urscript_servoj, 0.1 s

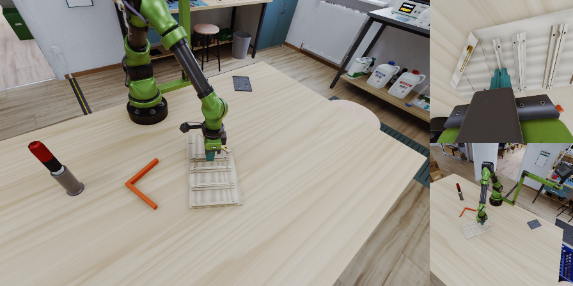R joints 7 30 22 115 -29 45 -46, 370 73 28, 0 0 -100, 87 -50 0, 3. Camera 703 -203 584, -50 44 -74, 59 80 8
servoj([0.1255, 0.5162, 0.3829, 2.0108, -0.5111, 0.7829, -0.7947])
rq_move(247)

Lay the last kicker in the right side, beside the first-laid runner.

servoj([0.1262, 0.5176, 0.3823, 2.0108, -0.5113, 0.7806, -0.7949])
rq_move(206)
